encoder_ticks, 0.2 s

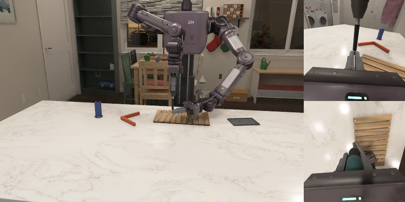R joints 104 10 -117 80 -68 18 70, 528 -38 969, 0 0 -100, -100 0 0, 33. L joints 43 31 -100 70 26 27 -122, 523 -30 833, 42 -90 -11, -91 -42 0, 2. Torso joints 780. Base. Camera 1741 43 1273, -94 -15 -30, -16 99 0
3234,2166,719,2958,1270,2249,2842,33,2539,2399,913,2840,2347,2358,662,2,780,0,0,2048

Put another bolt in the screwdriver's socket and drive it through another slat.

3231,2167,718,2959,1273,2247,2842,0,2538,2399,914,2841,2353,2361,660,5,781,0,0,2048
